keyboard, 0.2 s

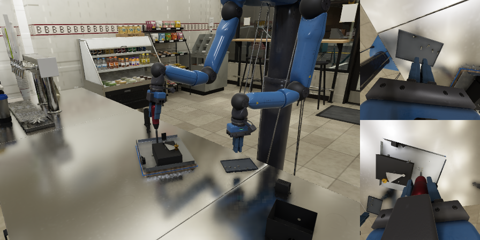R -138 398 1143, -14 98 -13, -65 1 76, 36. L 248 514 988, 1 100 0, -97 0 -23, 9. Base. Camera 597, -1 35 94, 100 3 0

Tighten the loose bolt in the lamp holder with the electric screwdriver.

R> a3 f4 s1 x36
